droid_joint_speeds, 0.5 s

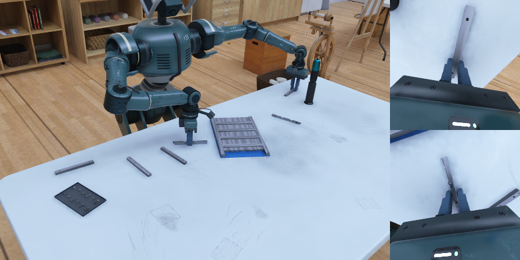R joints 80 32 -100 118 -104 81 31, 348 -85 773, 0 -1 -100, 84 -54 0, 15. L joints 89 97 -111 62 -79 71 66, 248 724 774, -1 0 -100, -98 -22 1, 14. Torso joints 310. Base. Camera 1356 -873 1575, -67 54 -50, 62 79 3

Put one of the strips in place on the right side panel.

[0.06, 0.02, 0.07, 0.04, 0.10, 0.05, 0.00, 0.76, 0.03, 0.06, 0.15, 0.07, -0.12, 0.15, 0.03, 1.00, 0.000, 0.000, 0.000, 0.000]
